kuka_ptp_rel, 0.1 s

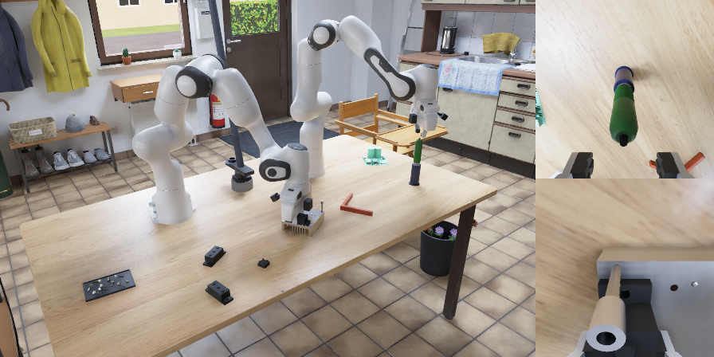R joints 20 26 18 132 -19 24 25, 457 -28 59, 1 0 -100, -48 88 0, 33. L joints -18 -4 -18 137 -2 47 25, 453 647 248, 0 0 -100, 87 -50 0, 49. Camera 1548 -870 845, -76 50 -41, 56 83 -3

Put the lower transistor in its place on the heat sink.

R: PTP_REL {A1 0.05, A2 0.01, A3 -0.04, A4 -0.02, A5 -0.05, A6 0.03, A7 0.05}
R: GRIP(27.4)
